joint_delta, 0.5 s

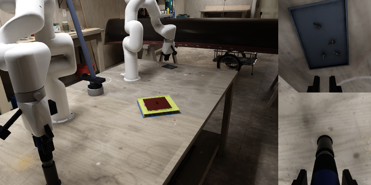R joints -21 3 -22 124 1 54 -124, 401 -645 169, 0 0 -100, -98 17 0, 48. L joints -57 6 -17 140 -21 33 -84, 144 747 75, -20 11 -97, -45 -89 -1, 13. Camera 950 -951 555, -50 77 -39, 85 53 -4

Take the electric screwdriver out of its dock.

R500500500500500500500470
